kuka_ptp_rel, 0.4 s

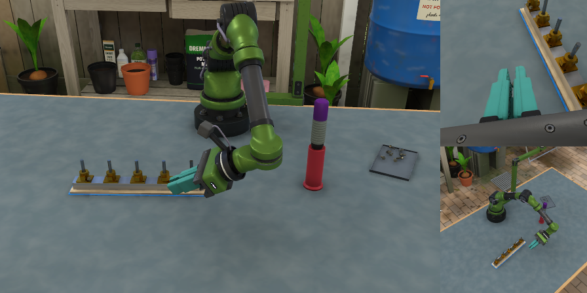R joints -14 52 3 79 -86 107 -87, 463 -47 91, -15 -85 -51, -98 8 15, 8. Camera 1293 145 668, -86 -10 -50, -11 99 -1

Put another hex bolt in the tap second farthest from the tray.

PTP_REL {A1 4.14, A2 3.17, A3 -7.45, A4 2.52, A5 -1.33, A6 2.49, A7 9.33}
GRIP(0.0)
